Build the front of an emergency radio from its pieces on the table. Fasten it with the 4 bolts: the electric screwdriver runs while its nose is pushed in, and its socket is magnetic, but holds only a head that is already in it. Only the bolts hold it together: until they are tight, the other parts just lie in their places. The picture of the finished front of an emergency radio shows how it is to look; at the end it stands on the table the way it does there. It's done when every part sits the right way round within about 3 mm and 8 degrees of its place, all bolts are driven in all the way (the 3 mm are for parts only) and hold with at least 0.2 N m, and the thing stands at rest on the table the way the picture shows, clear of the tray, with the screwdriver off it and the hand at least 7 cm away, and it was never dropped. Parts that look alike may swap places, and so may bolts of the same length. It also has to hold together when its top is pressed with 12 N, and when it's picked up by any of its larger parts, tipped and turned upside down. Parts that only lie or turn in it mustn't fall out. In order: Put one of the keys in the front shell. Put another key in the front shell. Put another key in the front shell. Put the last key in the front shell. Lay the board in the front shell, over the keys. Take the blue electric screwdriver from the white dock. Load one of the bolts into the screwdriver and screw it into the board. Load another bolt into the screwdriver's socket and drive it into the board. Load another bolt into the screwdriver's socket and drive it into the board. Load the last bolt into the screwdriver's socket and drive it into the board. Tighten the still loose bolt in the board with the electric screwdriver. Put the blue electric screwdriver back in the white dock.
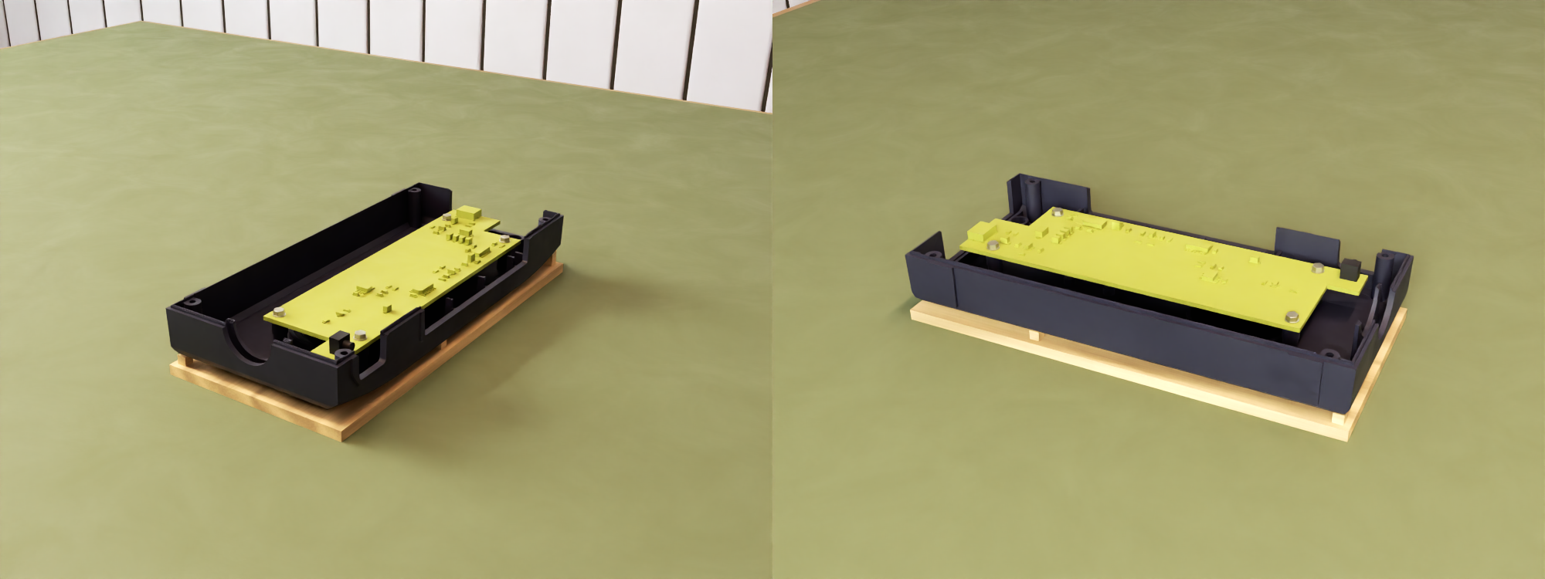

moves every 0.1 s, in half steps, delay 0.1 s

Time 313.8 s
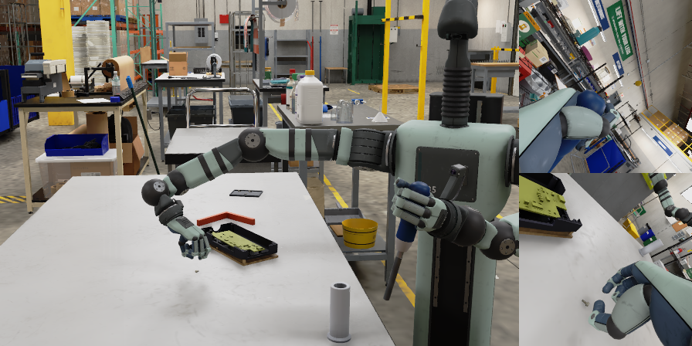C513 R459644616508600495586490449007t514526591i515553592m506537562r492534555e496574648 L550564479408460503499508600000t530447587i516470566m505473563r493477560e658583521

Lm501492477
hold
hold
hold
R505498502 Lr500487479
hold
hold
Lr499487479
hold
Lm500492477
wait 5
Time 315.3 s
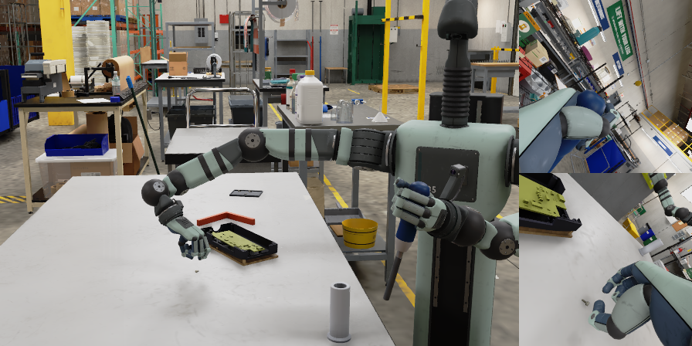C513 R459644616508600495586491449007t514526591i515553592m506537562r492534555e496574648 L550564479408460503499508600000t530447587i516470566m505473563r493477560e658583521

hold
hold
hold
hold
Lr498487479
hold
hold
hold
hold
Lr499487479
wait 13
Lr500487479
hold
hold
Lr499487479
hold
hold
hold
hold
hold
hold
hold
hold
hold
hold
hold
R505498502
R506502504
R509508509501498502500 Lr498487479
R511518513
R513522514500498500500
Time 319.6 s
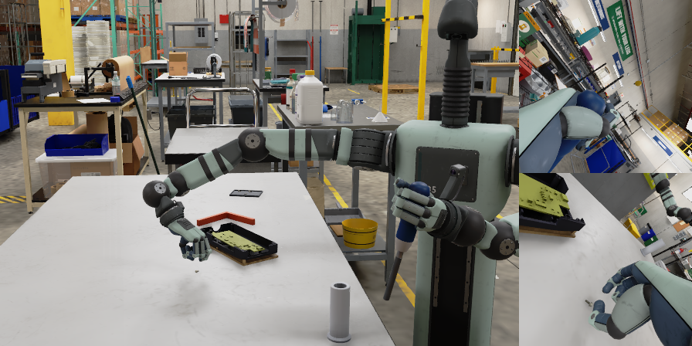C513 R459645617508600496586491450007t514526591i515553592m506537562r492534555e496574648 L550564479408460503499508600000t530447587i516470566m505473563r493477560e658583521

R514522515500498500500
R513518514 Lr499487479
R510514511
R507508505500498500500
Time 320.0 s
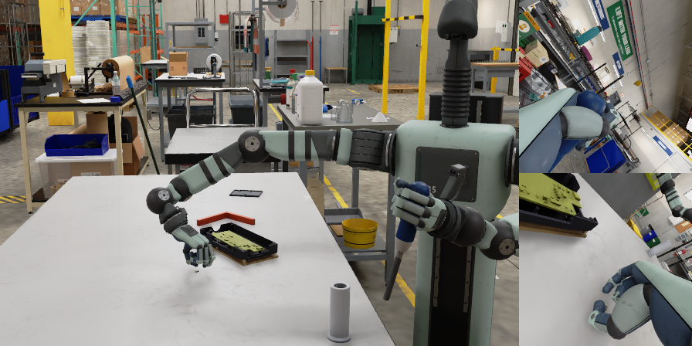C513 R461650620508600496587491451007t514526591i515553592m506537562r492534555e496576649 L550564479408460503499508600000t530447587i516470566m505473563r492477560e658583521

hold
hold
hold
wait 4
R504500503
